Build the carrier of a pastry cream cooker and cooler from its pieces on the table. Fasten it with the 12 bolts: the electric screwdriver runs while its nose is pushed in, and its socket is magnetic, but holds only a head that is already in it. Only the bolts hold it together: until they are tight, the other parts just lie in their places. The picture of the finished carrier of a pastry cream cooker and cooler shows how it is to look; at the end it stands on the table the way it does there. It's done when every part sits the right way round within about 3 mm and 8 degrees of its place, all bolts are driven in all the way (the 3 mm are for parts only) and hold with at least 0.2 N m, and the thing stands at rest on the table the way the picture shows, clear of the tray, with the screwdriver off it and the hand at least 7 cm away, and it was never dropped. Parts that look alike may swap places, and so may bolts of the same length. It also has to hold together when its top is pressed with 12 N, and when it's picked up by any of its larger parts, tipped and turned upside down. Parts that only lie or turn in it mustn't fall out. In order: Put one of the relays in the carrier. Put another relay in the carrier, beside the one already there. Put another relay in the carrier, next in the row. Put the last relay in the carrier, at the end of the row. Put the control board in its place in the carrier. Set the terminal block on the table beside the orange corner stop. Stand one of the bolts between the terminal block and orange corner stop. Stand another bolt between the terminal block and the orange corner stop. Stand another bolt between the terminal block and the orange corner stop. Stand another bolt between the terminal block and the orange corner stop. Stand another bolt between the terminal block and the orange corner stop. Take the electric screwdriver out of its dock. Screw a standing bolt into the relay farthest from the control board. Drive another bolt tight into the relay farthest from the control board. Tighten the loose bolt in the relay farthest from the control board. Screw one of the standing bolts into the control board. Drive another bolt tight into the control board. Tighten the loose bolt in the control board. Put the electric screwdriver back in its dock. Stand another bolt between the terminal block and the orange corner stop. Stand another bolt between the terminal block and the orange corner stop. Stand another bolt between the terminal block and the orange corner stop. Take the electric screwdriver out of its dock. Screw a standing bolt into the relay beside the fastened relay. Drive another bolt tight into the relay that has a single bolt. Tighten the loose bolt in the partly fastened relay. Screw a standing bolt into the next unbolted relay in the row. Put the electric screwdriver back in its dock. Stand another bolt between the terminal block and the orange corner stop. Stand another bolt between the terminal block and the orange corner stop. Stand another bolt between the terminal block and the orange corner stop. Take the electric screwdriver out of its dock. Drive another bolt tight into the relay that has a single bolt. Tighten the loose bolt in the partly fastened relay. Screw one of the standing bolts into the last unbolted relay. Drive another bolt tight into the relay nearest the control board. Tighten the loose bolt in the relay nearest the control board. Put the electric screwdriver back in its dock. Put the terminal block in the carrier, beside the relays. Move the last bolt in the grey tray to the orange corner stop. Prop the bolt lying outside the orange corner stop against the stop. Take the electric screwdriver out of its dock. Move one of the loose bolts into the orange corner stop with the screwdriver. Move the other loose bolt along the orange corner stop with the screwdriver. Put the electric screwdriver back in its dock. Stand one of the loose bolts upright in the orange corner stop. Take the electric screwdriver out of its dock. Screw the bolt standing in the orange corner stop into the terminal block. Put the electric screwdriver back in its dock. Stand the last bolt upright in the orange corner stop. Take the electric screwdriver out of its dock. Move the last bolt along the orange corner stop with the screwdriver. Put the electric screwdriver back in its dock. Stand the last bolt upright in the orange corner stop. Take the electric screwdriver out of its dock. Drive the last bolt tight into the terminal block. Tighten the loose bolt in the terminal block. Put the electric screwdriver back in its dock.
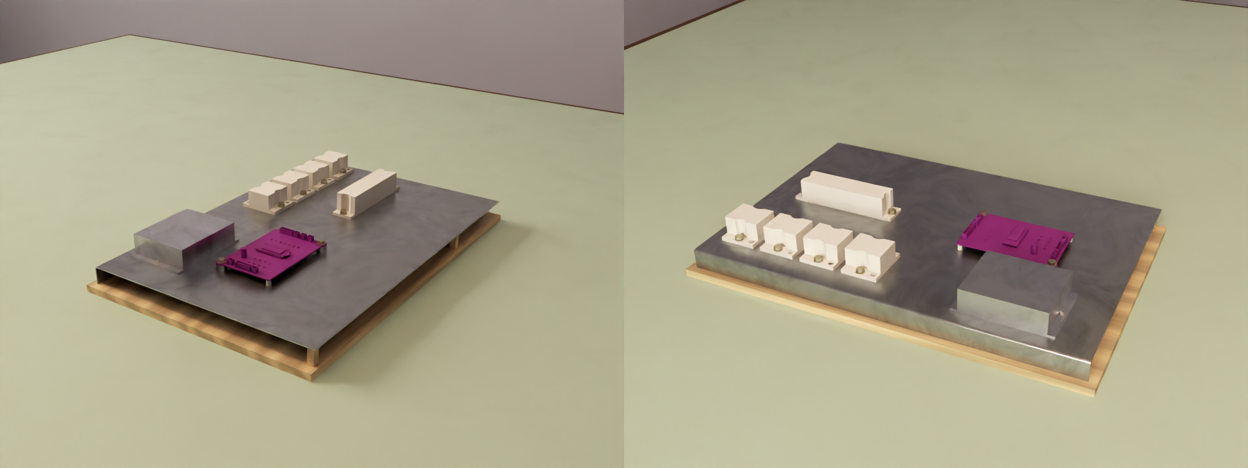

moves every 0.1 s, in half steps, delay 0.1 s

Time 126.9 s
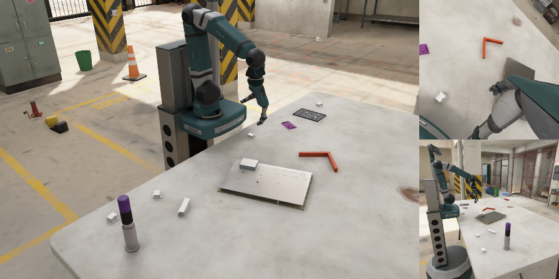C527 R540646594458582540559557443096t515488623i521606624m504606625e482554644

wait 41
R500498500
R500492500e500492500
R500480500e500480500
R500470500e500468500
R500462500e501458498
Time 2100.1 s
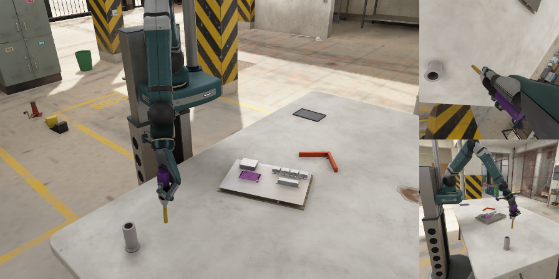C527 R463640442450550429575566494000t574591578i523555588m505544573e466524534

R608506513501480497500i500497495
R609506519501480497500
R606506522501480497500
R602506527502480499500i500497495
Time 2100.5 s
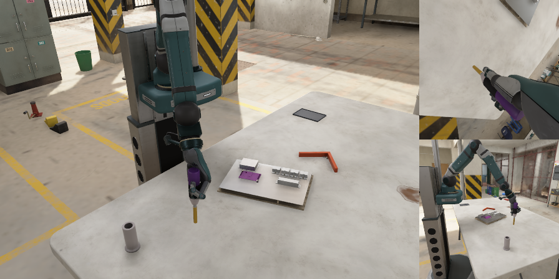C527 R486642444461550423575566505000t571593578i522554587m505544573e474525534

R601506531502480499500
R600506534499480498500
R602506538499480498500i500497495
R599506541502480499500
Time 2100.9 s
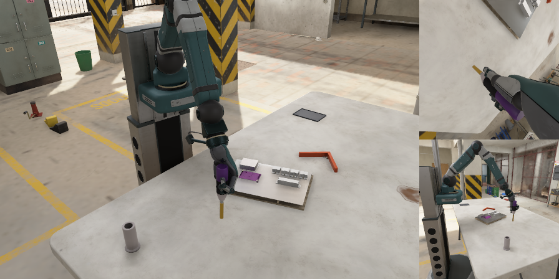C527 R504643449471550418574566514000t572592578i522554587m505544573e481525536

R598504542502480499500
R598502542502480499500
R597502545501480497500m500500494
R594502548501480497500
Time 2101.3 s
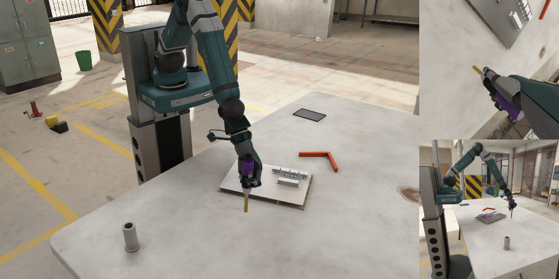C527 R525644457484550415571565525000t572592578i522554587m505544573e489526539

R591502552502480499500
R588504555502480499500
R586506559502480499500
R583506562502480499500
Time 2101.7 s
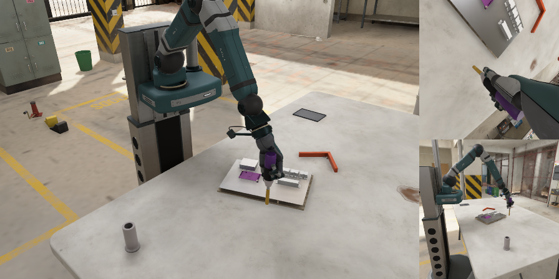C527 R545645468496550414567565535000t572592578i522554587m505543573e497527543

R584508564501480497500
R585510566501480497500
R584508569502480499500
R585506570502480499500
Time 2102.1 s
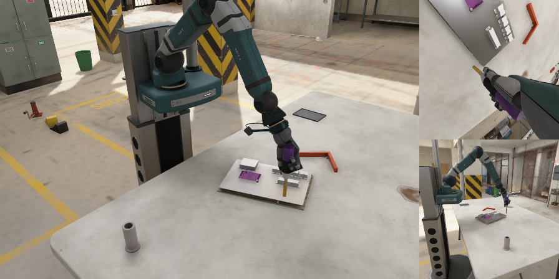C527 R562647480508550414562565544000t572592578i522554587m505543573e505529548

R580504570502482499500
R576506570502482499500
R576506575502482499500
R573506578502482499500
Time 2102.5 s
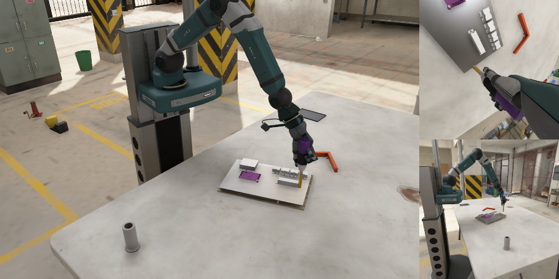C527 R582649496522550416555565553000t572592578i522554587m505543573e514532556

R569506580502482499500i500497495
R567506581502482499500
R560508584502482499500
R555508587500480500500
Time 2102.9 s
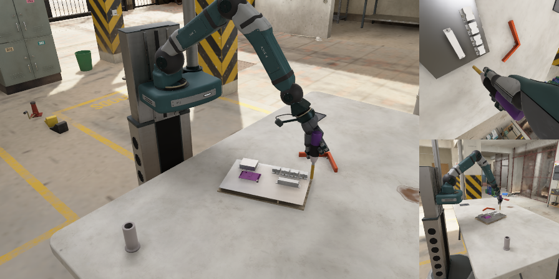C527 R597651512533550420548564560000t572592578i522553587m505543573e521535562

R554508590500480500500
R553508592502482499500
R549512594502482499500
R543516595502482499500
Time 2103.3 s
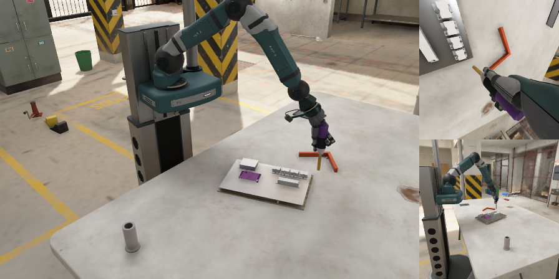C527 R607653529542550425540564565000t572592578i522553587m505543573e525537568

R539518595502482499500
R535518596503482501500
R531518592503484501500
R524518582502486499500
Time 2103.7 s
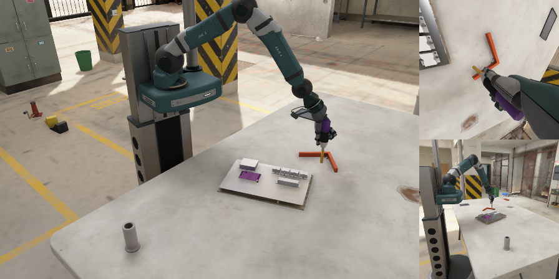C527 R616657548552550431531564570000t572592578i522553587m505543573e530540577

R517518558500488500500
R509520538
R503514521
hold
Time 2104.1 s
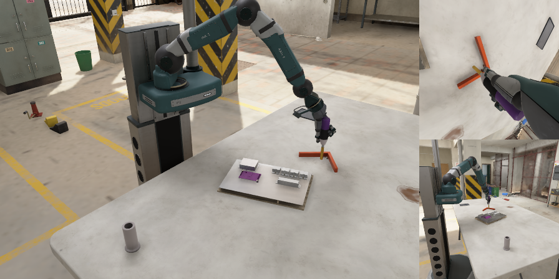C527 R620662561557550435526564572000t572592578i522553587m505543573e533544582

hold
R500498504501500502500
hold
hold
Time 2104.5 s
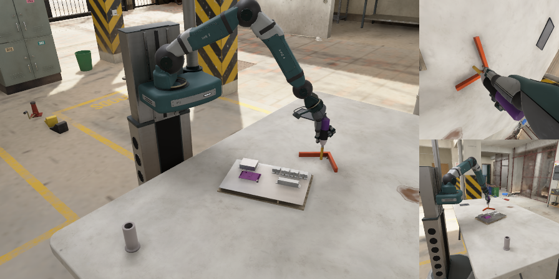C527 R620662562557550435525564572000t572592578i522553587m505543573e533544582

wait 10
R500500504
R503504510501498502500
R504506509
R501508506
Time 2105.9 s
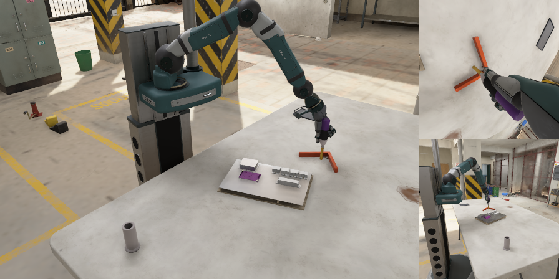C527 R621663563557551436524564573000t572592578i522553587m505543573e533545583

R500506504
R500504504
hold
R499500503
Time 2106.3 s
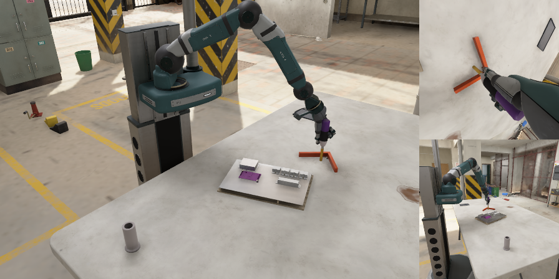C527 R621665563557551436524564573000t572592578i522553587m505543573e534546583

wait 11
R501500502
hold
hold
Ri500497495
hold
hold
hold
hold
hold
hold
hold
hold
hold
R497496504
R495492504
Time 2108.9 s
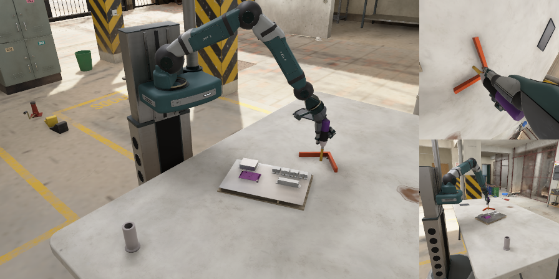C527 R621665563557551436524564573000t571592578i522553587m505543573e534547583

R497486504
R499482503
R499482503500500500500
R498482501
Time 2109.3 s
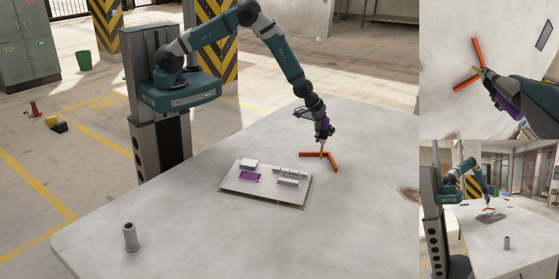C527 R621661564558551436524564573000t571592578i522553587m505543573e533544583

R498486501
hold
hold
R501500502
hold
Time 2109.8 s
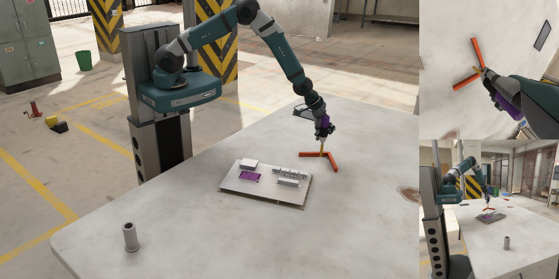C527 R621660564558551436524564573000t571592578i522553587m505543573e532543583

hold
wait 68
R499492503
R500480504
R511478513502500499500
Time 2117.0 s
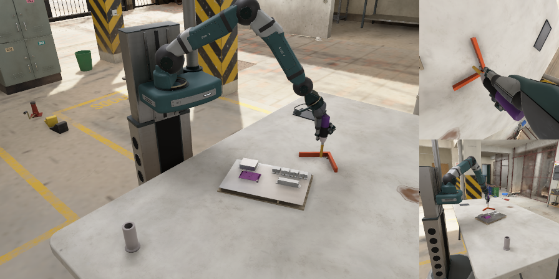C527 R621659564558551436524564573000t571592578i522553587m505543573e532542583

R529484524502498499500
R537490527503498501500
R532492525503498501500
R519494517
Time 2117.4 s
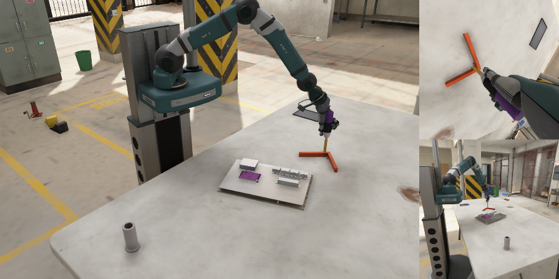C527 R626656567559551437524563574000t571592578i522553587m505543573e533543585

R507496510502500499500
hold
hold
hold
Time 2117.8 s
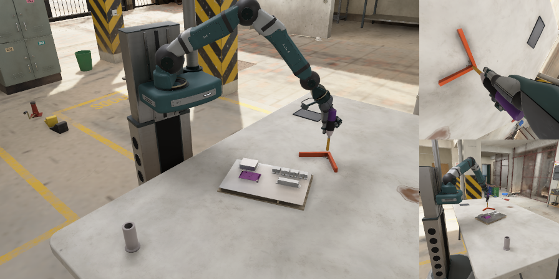C527 R629656569559551438524563574000t571592578i522553587m505543573e533544586

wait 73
R501494502
R502484504
R497476504
R488486503
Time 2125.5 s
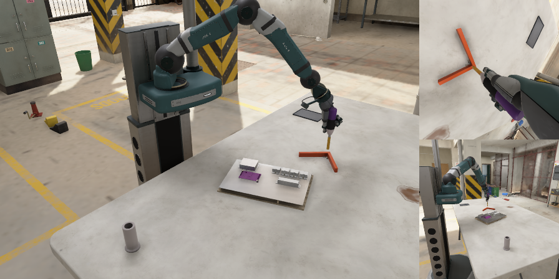C527 R629653569559551438524562574000t571592578i522553587m505543573e532542586

R482502500
R484518499
R488526499
R493518499
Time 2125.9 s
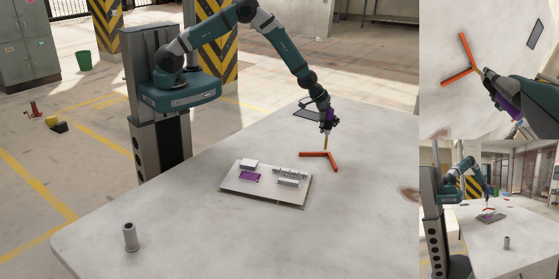C527 R626656569559551438524563574000t571592578i522553587m505543573e533543586

hold
hold
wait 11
R499500503
R499504503
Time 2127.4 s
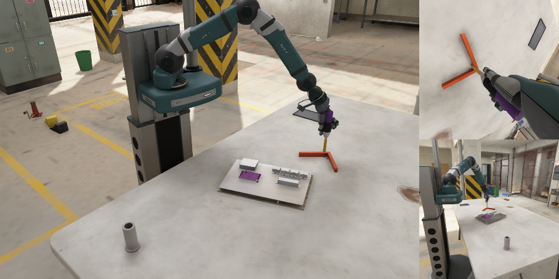C527 R625657569559551438524563574000t571592578i522553587m505543573e533543586

R499510503
R499510503
R501508502
R501506502
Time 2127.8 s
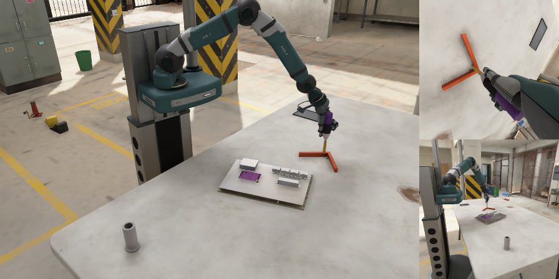C527 R625659569559551438524563574000t571592578i522553587m505543573e533544586

R499506503
hold
hold
hold
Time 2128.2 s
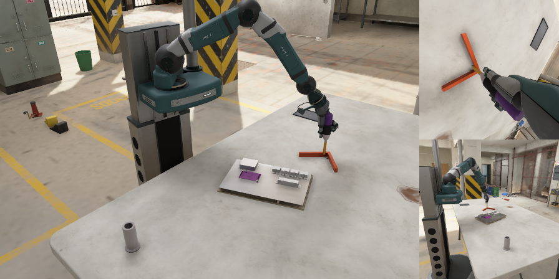C527 R625660569559551438524563574000t571592578i522553587m505543573e534545586

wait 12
R501502502
R499506503
R499510503i500497495
R500512500
R500512500
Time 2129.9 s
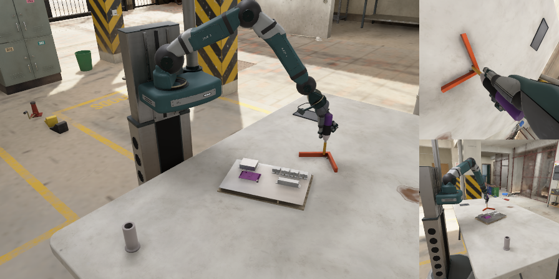C527 R625662569559552438524563574000t571592578i522552587m505543573e535547586

R501504502
hold
R499500503
hold
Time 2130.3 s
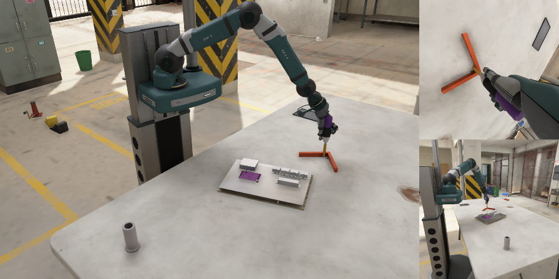C527 R626663569559551438524563574000t571592578i522552587m505543573e535547586

hold
hold
hold
hold
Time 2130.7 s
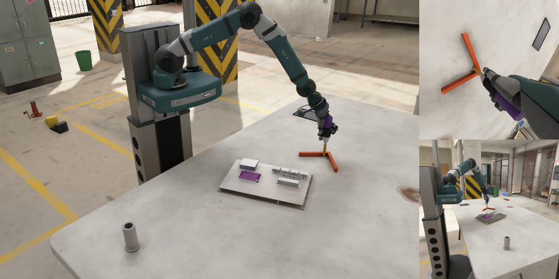C527 R626663569559551438524563574000t571592578i522552587m505543573e535547586

hold
hold
hold
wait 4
R497500499
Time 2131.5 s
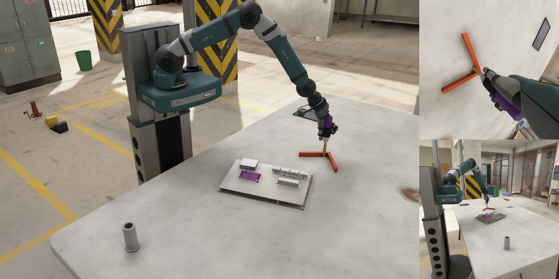C527 R626663569559551438524563574000t571592578i522552587m505543573e535547586

hold
R496498497
R497498495501502502500
R497498495
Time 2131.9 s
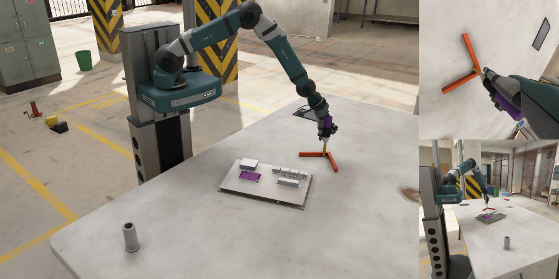C527 R625663569559551437524563574000t571593578i522552587m505543573e535547585

R497500495
R494500492
R492500488500502500500
R490500489
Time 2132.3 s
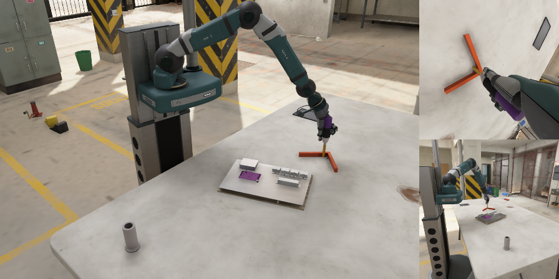C527 R624663567558552437525563574000t571593578i522552587m505543573e535547585

R486498493
R482496495500502500500
R482496495
R482498495
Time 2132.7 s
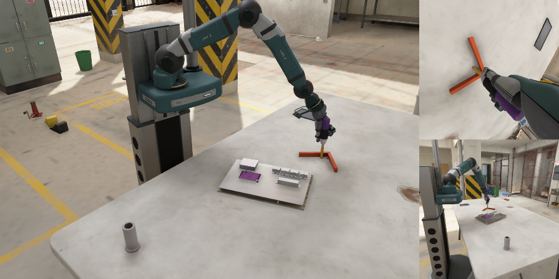C527 R621663565557551436526563574000t571593578i522552587m505543573e534545584

R480500494500502500500
R482498495
R483498497501502502500
R483498497
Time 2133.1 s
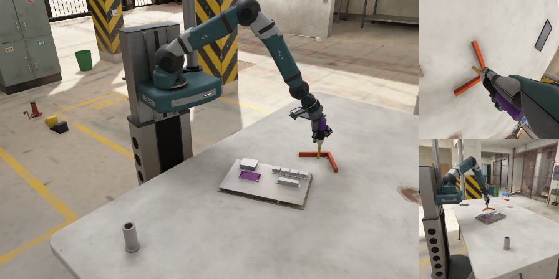C527 R618663564557551436527563573000t571593578i522552587m505543573e533544583

R483498497
R483498497500502500500
R480500496
R480500496
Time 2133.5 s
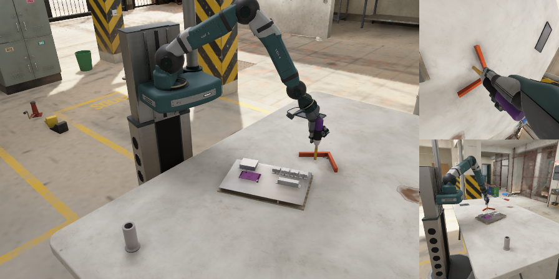C527 R613663563556551435527563573000t571593578i522552587m505543573e531542583

R480498496501502502500
R483498497
R482500495
R482500495500502500500
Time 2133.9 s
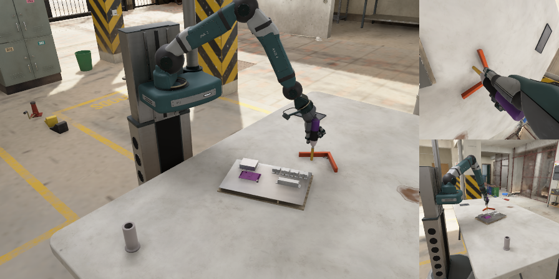C527 R609663562555552434528563573000t571593578i522552587m505543573e530540582

R482498495
R480498496
R480498496501502502500
R480498496
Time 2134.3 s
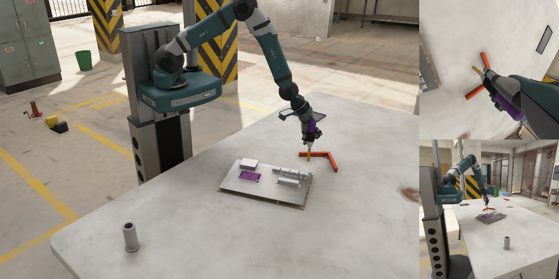C527 R605663560555551434529563572000t571593578i522552587m505543573e529538581

R482498495502502499500
R482498495
R483498497501502502500
R488498499
